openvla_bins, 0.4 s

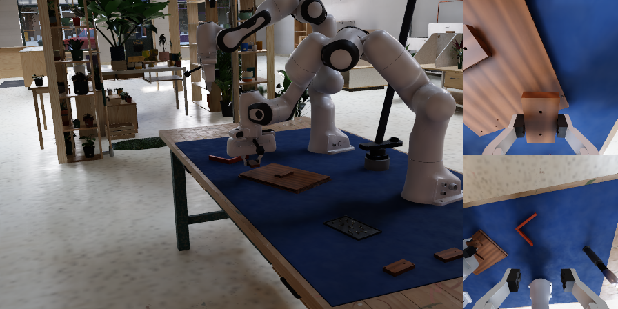R -106 -302 2206, 3 97 26, -15 -25 96, 50. L 82 29 1970, 5 97 24, -95 12 -30, 36. Camera 610, -3 -96 -26

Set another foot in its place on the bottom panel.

128 128 128 128 128 128 160 132 127 124 134 219 153 96
